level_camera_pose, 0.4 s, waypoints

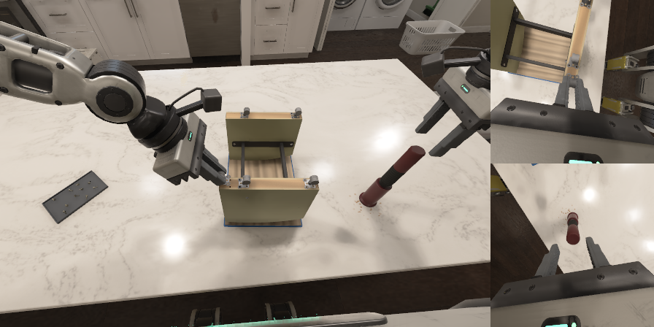R 358 289 278, 0 100 0, 7 0 100, 50. L -51 328 220, 50 87 0, 0 0 -100, 12. Base. Head -4 53. Camera 1307, 0 80 60, 100 0 0
R589572319500600500507500600050 L487582305550587500500500400012 B500500500 E500500

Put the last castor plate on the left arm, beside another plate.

L488584305550587500500500400000
